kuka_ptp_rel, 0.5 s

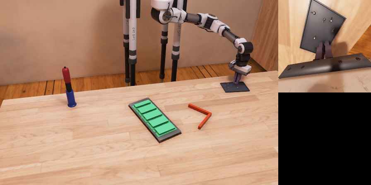R joints -105 75 95 100 -74 -88 63, 539 403 26, 0 0 -100, -85 -52 0, 6. Torso joints 650. Base. Camera 1691 -447 894, -79 17 -59, 21 98 0

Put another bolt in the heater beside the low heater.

PTP_REL {A1 0.40, A2 0.75, A3 1.20, A4 -0.59, A5 -0.55, A6 1.34, A7 20.08}
GRIP(0.1)
